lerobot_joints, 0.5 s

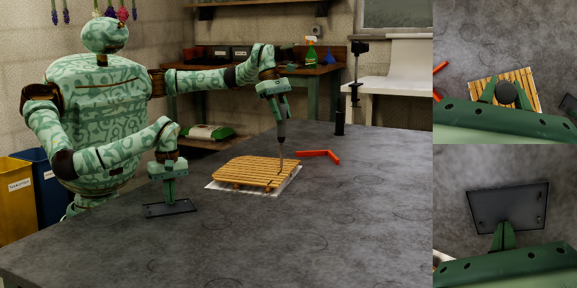R joints 76 15 -58 87 110 -139 -47, 565 -78 777, 1 0 -100, -37 -93 0, 2. L joints 108 43 -69 78 109 -108 60, 695 302 979, 42 -4 -91, -10 -100 0, 34. Torso joints 175. Base. Camera 1631 -921 1314, -69 68 -26, 71 71 -4
{"right_j1.pos": 76.2, "right_j2.pos": 15.4, "right_j3.pos": -58.2, "right_j4.pos": 87.1, "right_j5.pos": 110.4, "right_j6.pos": -138.7, "right_j7.pos": -47.1, "right_grip.pos": 1, "left_j1.pos": 107.5, "left_j2.pos": 43.3, "left_j3.pos": -69.0, "left_j4.pos": 77.7, "left_j5.pos": 108.9, "left_j6.pos": -107.9, "left_j7.pos": 60.3, "left_grip.pos": 31, "t1.pos": 175.2, "forward.pos": 0.0, "left.pos": 0.0, "turn_left.pos": 0.0}

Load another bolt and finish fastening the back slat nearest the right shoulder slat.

{"right_j1.pos": 76.0, "right_j2.pos": 15.3, "right_j3.pos": -58.1, "right_j4.pos": 86.9, "right_j5.pos": 110.3, "right_j6.pos": -138.6, "right_j7.pos": -47.3, "right_grip.pos": 0, "left_j1.pos": 107.2, "left_j2.pos": 43.4, "left_j3.pos": -69.0, "left_j4.pos": 77.7, "left_j5.pos": 108.5, "left_j6.pos": -107.5, "left_j7.pos": 60.2, "left_grip.pos": 22, "t1.pos": 174.6, "forward.pos": 0.0, "left.pos": 0.0, "turn_left.pos": 0.0}
